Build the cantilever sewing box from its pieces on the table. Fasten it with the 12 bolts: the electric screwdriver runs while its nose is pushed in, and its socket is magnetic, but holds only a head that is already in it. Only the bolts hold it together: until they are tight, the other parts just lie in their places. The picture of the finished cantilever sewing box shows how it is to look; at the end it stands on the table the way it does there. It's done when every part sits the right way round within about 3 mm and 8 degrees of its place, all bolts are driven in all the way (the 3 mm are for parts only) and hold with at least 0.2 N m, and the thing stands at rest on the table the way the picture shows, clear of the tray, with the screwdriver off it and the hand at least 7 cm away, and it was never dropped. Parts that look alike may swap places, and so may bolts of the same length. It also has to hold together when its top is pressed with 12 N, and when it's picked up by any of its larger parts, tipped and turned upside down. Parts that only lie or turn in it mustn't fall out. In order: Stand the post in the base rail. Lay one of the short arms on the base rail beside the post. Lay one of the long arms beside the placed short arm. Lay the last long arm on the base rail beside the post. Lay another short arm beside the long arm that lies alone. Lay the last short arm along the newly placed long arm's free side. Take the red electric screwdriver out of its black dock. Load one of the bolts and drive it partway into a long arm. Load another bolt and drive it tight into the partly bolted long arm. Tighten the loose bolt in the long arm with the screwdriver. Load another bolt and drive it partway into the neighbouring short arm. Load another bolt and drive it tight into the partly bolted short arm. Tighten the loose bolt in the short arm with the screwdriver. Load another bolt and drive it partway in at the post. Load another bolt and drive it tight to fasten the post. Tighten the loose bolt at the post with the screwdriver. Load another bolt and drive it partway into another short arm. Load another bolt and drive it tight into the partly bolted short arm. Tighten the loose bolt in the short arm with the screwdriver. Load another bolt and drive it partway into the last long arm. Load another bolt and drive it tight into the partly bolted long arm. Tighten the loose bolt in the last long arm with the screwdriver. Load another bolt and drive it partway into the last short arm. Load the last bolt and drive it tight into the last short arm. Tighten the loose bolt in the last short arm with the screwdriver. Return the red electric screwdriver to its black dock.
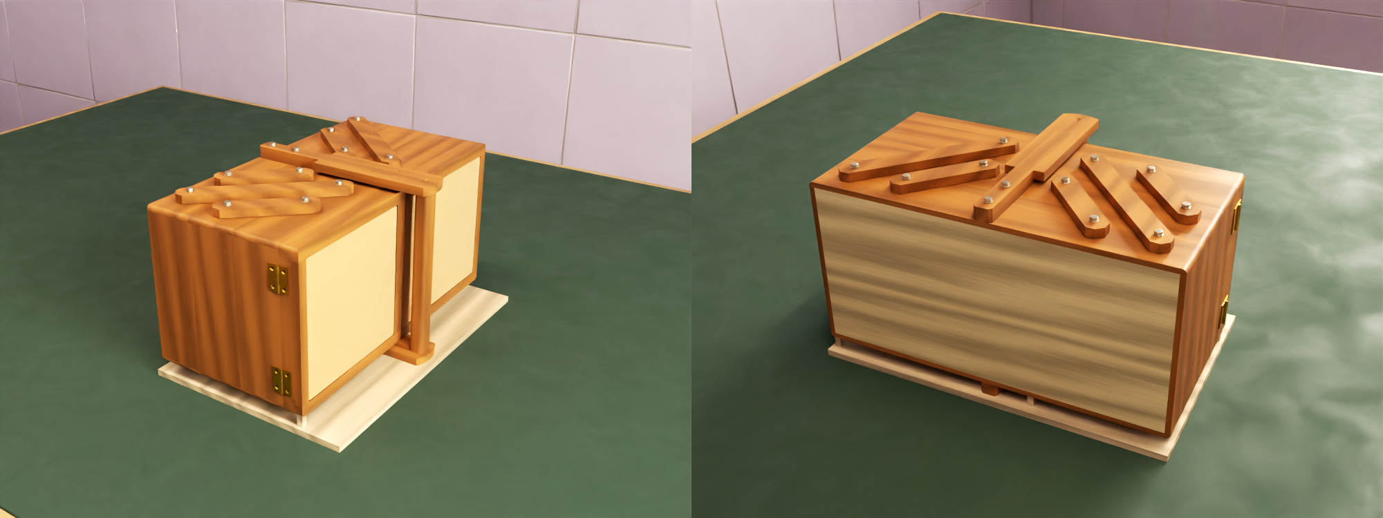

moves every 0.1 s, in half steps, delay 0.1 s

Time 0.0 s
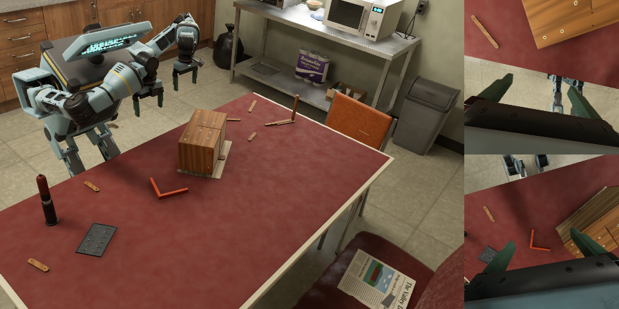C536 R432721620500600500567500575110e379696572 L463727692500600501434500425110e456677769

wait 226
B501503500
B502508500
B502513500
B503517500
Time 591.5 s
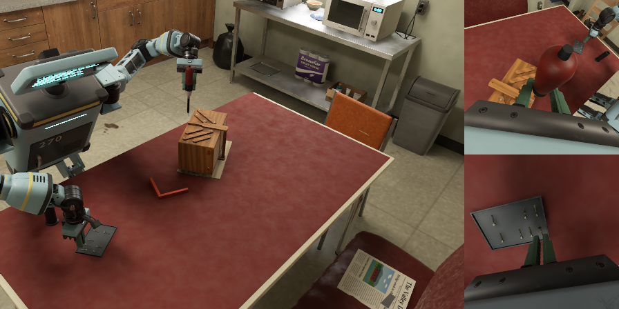C536 R390787492500600499484500401007e323697475 L471707646505569428400500493033e409698723

L499534508
L500514500
R500498500498500499500 L500502500
hold
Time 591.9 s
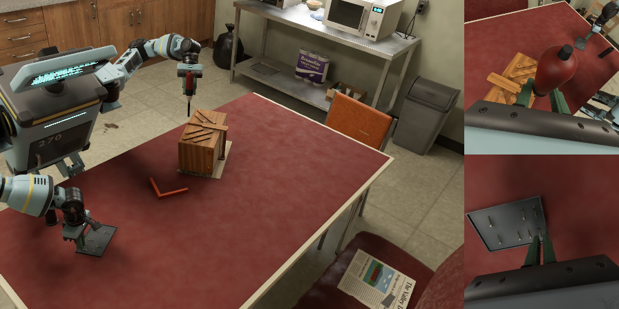C536 R390789492500600500484500401007e324699474 L471713648504570429400500493033e405698725

hold
hold
hold
hold
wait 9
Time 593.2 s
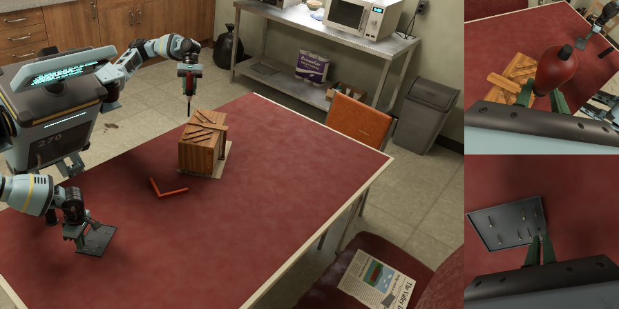C536 R390789492500600499484499401007e324699474 L471713648504570429400499493033e406698725

hold
hold
hold
hold
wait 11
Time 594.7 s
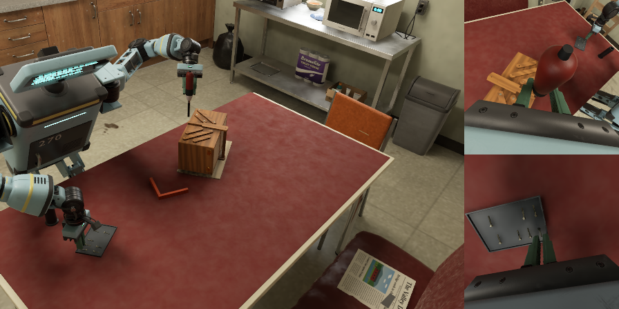C536 R390789492500600499484499401007e324699474 L471713648504570429400499493033e406698725

hold
hold
hold
hold
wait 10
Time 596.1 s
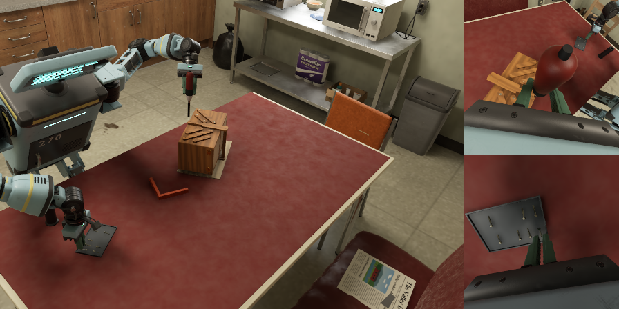C536 R390789492500600499484499401007e324699474 L471713648504570429400499493033e406698725

hold
hold
hold
hold
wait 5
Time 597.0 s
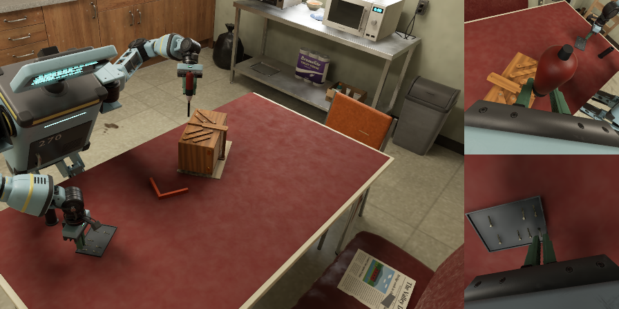C536 R390789492500600499484499401007e324699474 L471713648504570429400499493033e406698725

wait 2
R500502500 L500500500
R501504503500496500500 L506502500
R503504503500492500500 L510504502
R504506501500492500500 L508504501
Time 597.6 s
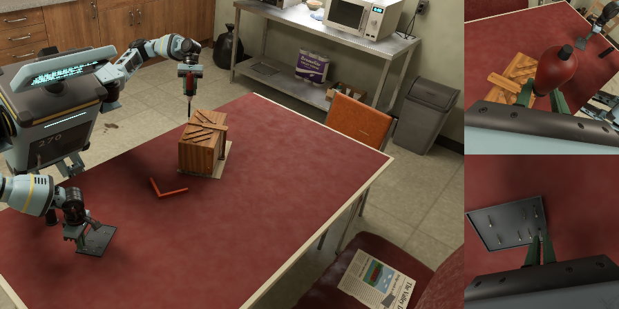C536 R390790492500600499486499401007e324699474 L472713648504570429400499493033e406698725

R502506501502492501500 L505502498
R501506503502492501500 L503502499
R501506503500492500500 L501502498
L500502500
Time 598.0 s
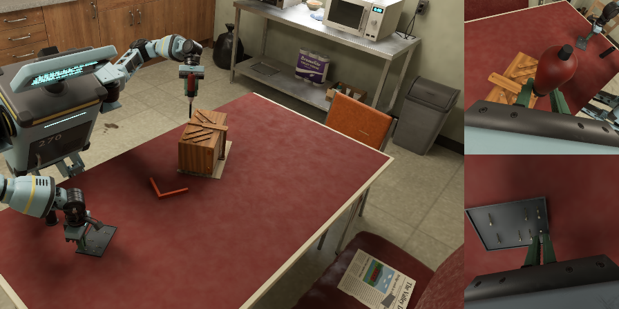C536 R391791493500600500492500400007e325700475 L473715648504570429400499493033e407698724

R499504502 L500504500
R497506501 L501502498
L501500498
R500504500 L502500501
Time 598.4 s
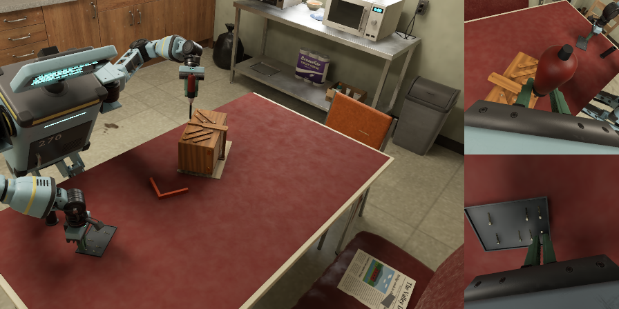C536 R391792493500600500493500400007e325701475 L473715648504570429400499493033e407699724

R500504500 L501500503
L497500503
R500502500
R500502500 L496496500
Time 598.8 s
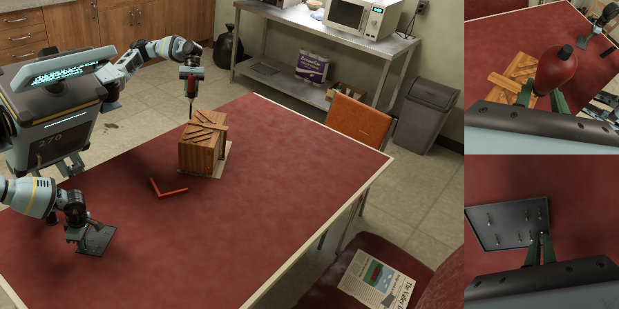C536 R391793493500600500493500400007e325701475 L473716648505570429400500493033e407699724

R501502498 L496496499
R501502498 L499498497
R500502500 L501500496
R502502501
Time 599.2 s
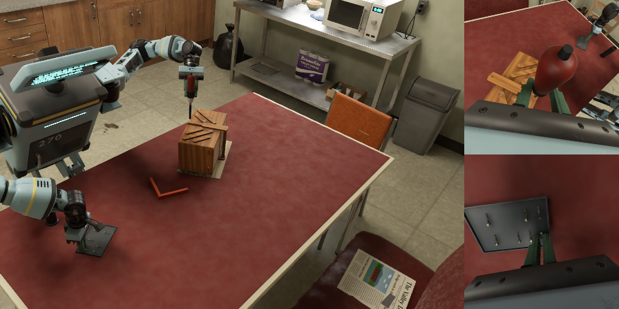C536 R391793493500600500493500400007e325702475 L473715648505570429400500493033e406699724

R502502501 L502500501
R500504500
R500504500 L499500502
R500504500
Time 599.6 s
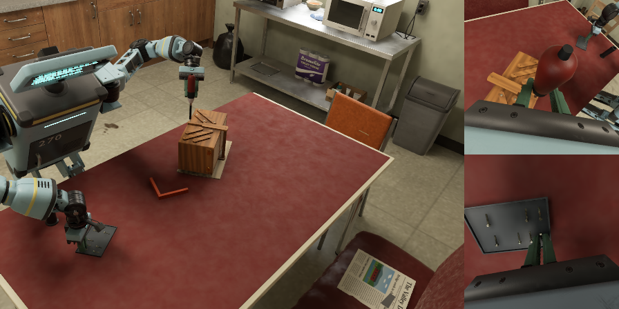C536 R391794493500600500493500400007e326702475 L473716648504570429400499493033e407699724

hold
L500500500
hold
hold
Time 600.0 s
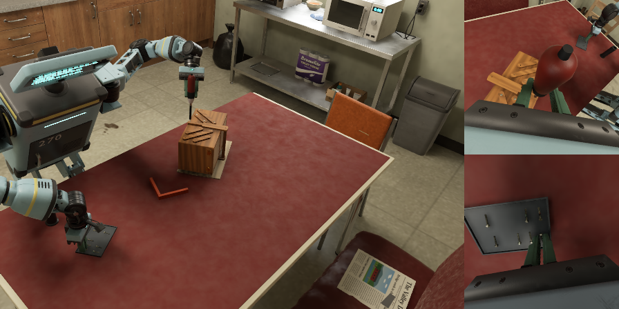C536 R391794493500600500493500400007e326703475 L473716648504570429400499493033e407699724

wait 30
R500500500500500500493
L500500500
L499504497
L498506499
L499506502
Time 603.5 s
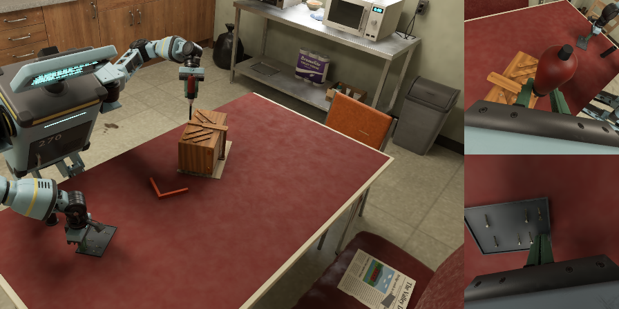C536 R391794493500600500493500400001e326702475 L473717648504570429400499493033e407699724

L500504500
L500504500
R498488499 L499504502
R500470500501500498500 L501504503
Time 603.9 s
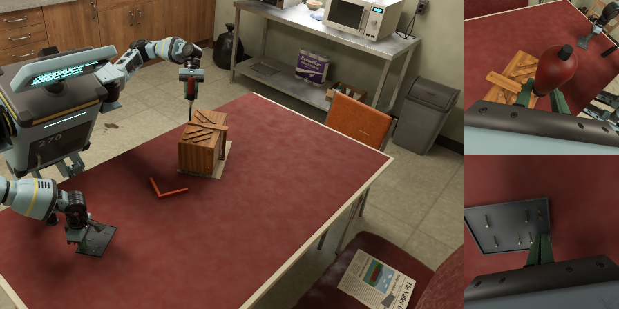C536 R391794493500600500493500400002e326702475 L473718648504570429400499493033e406699725

R517452513502498484500
R537442531501496468500e474470496 L503504499
R558444550502496460500 L503502497
R571452565504496456500 L501502496501500498500
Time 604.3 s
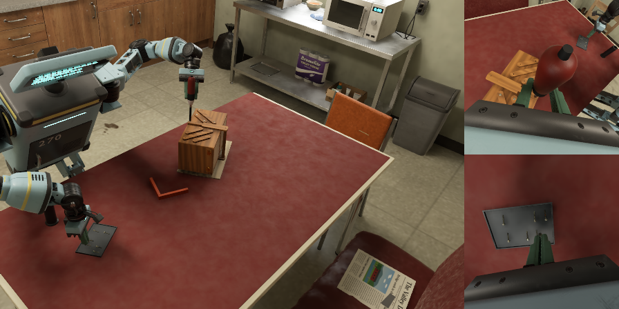C536 R395785496512599500495501400002e322698474 L473718648504570428400499493033e406699725

R576464571502496456500e515498506
R574470571501496458500 L498504499
R575470573503496458500 L497502501
R575468578503498458500 L499502504
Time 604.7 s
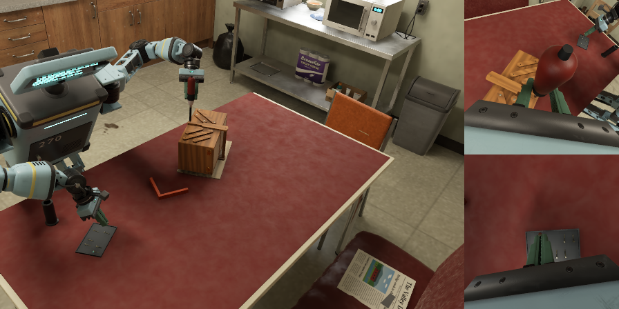C536 R410776511543590502499503400002e324697475 L473718648505570429400500493033e406700724

R573470579501498458500
R571466578501496458500 L502502501
R571466574500498460500
R569468571500498460500 L503504499
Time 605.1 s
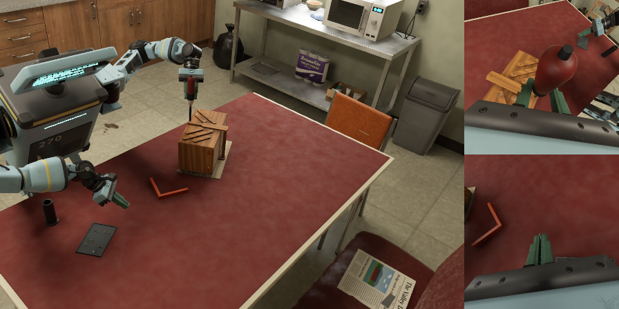C536 R427769528568573505503504400002e333705477 L473718648505570428400500493033e406700725

R573466572499498457500 L501508498
R573466572499498457500 L501510498
R573462572499500457500
R572456570500500455500 L501508498
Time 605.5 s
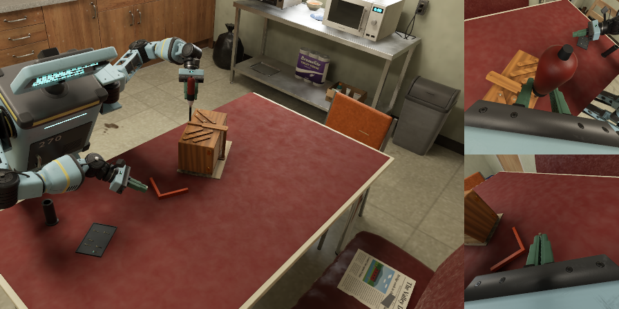C536 R442761544587549507506503400002e344719484 L473719648505570429400500493033e406700725

R564448563500500455500
R549442551499500457500 L501508498
R529448530499500470500
R513460511497500484500 L500508500
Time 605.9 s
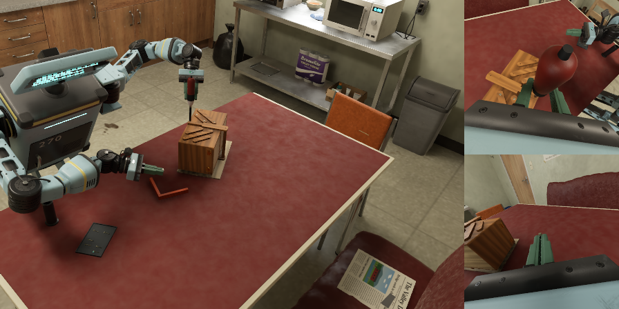C536 R455749558598518507507501400002e354732494 L473719648505570429400500493033e406700725

R506476502498500493500
R502492501 L501508498
hold
hold
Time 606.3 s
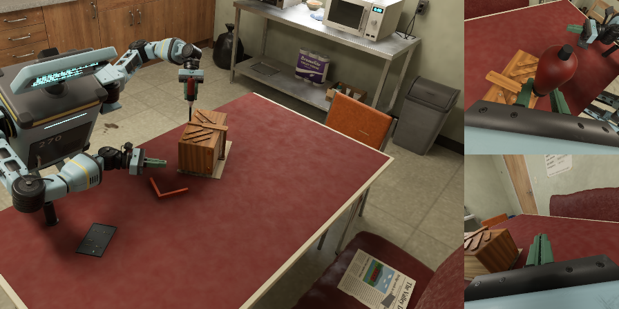C536 R457743560599510507507500400002e355732495 L473719648505570428400500493033e406700725

hold
L503506499
hold
hold
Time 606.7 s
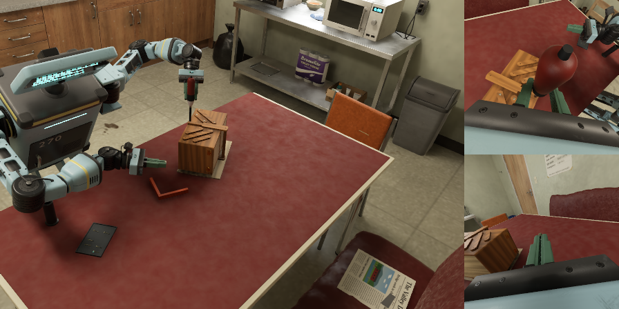C536 R457744560599510507507500400002e355732495 L473719648505570429400500493033e406700725

L500504500
L500500500
L500500500
hold
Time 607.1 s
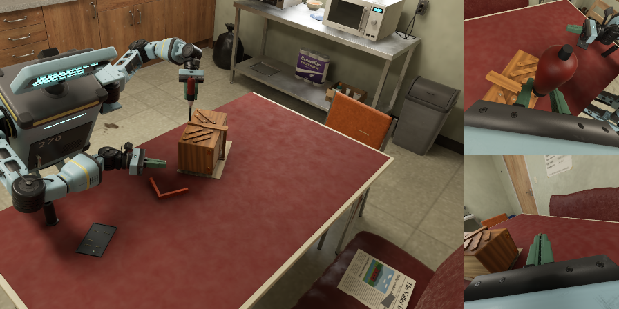C536 R457744560599510507507500400002e355732495 L473719648505570428400500493033e406700725

hold
hold
hold
hold
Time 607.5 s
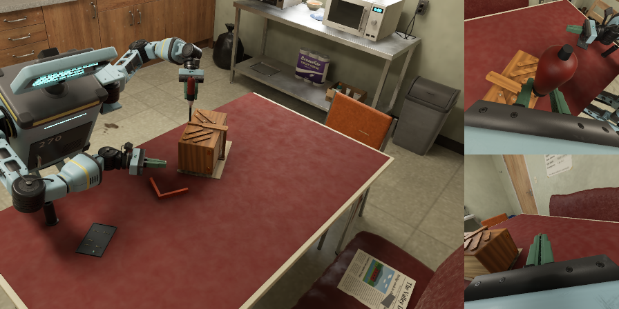C536 R457744560599510507507500400002e355732495 L473719648505570428400500493033e406700725

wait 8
L503500499
L503492499
L503484499
L500470500
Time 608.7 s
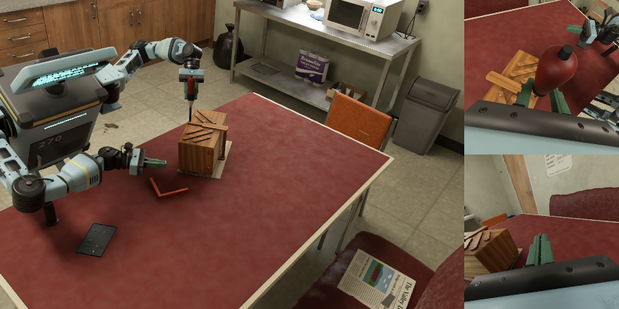C536 R457744560599510507507500400002e355732495 L473718648504570429400499493033e407700724

L499464497
L499454487
L495450468
L490452443
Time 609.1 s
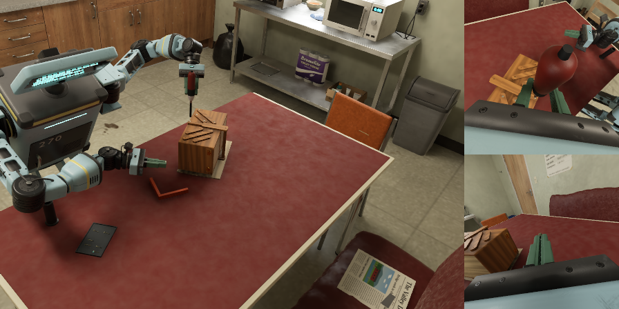C536 R457744560599510507507500400002e355732495 L473711647505570429400500493033e409699723

L485458422
L482464412
L483470410
L482472412
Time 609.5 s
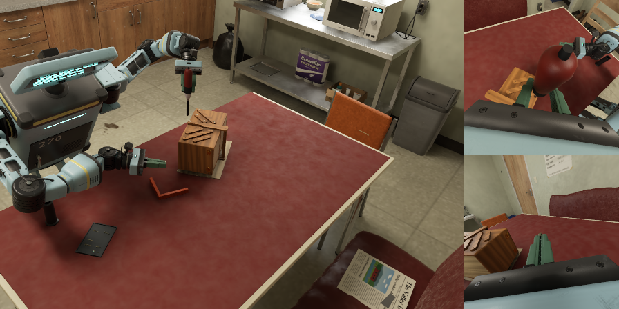C536 R457744560599510507507500400002e355732495 L470702631505570429400500493033e419697719

L481476414
L484482423
L485488432
L484490434e596570415
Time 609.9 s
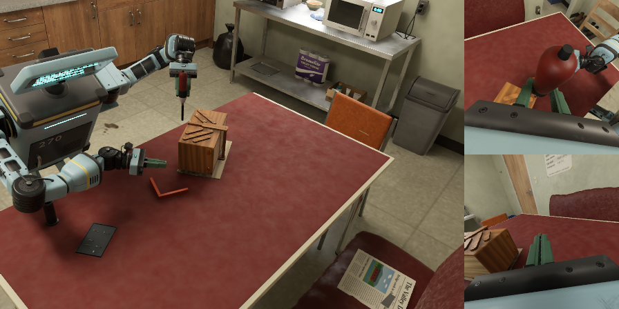C536 R457744560599510507507500400002e355732495 L467697614505570429400500493033e435701710

L484490428e595564397
L484490417
L483494410e566522388
L482496406
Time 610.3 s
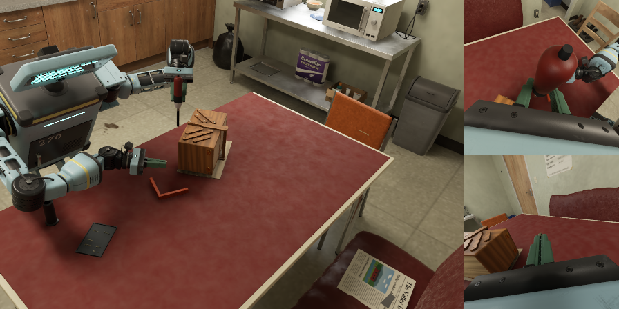C536 R457743560599510507507500400002e355732496 L464695599505570429400500493033e455714688

L483498404
L486502401
L487514403
L485526409
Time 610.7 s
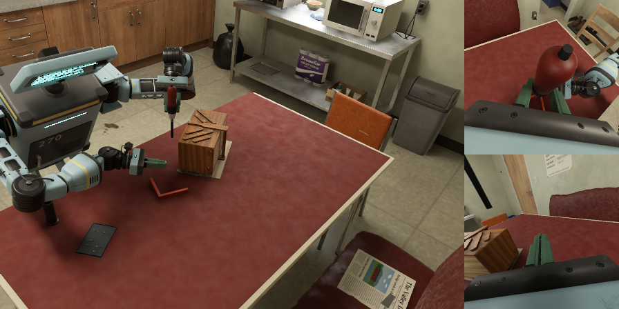C536 R457744560599510507507500400002e355732495 L460695575505570429400500493033e465715664

L486538424
L490546441
L497542469
L498532493
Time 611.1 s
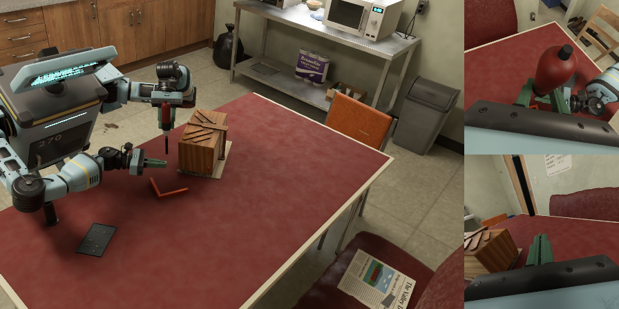C536 R457744560599510507507500400002e355732495 L458702559505570429400500493033e467718651

L500516504
L500504504
hold
hold
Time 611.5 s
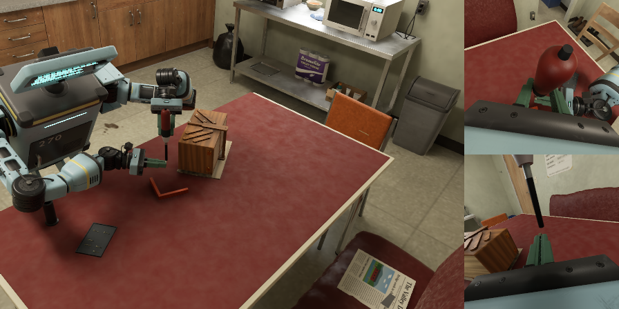C536 R457744560599510507507500400002e355732495 L457708557505570429400500493033e466721652

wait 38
R503496499
R506490496
R504488495
R501488496
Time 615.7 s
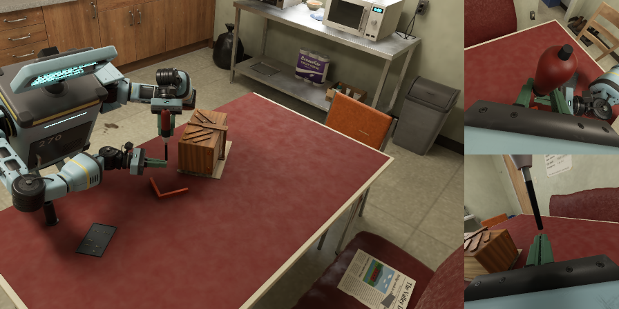C536 R458743559599510507507500400002e355731495 L457708557505570429400500493033e466721652

R499486497
R500486500
R500486500
R502484501
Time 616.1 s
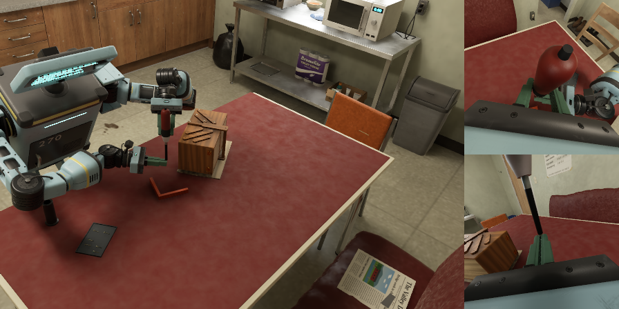C536 R458741559599511507507500400002e355729495 L457707557505570428400500493033e466721652

hold
R501490503
R499492502
R498496499
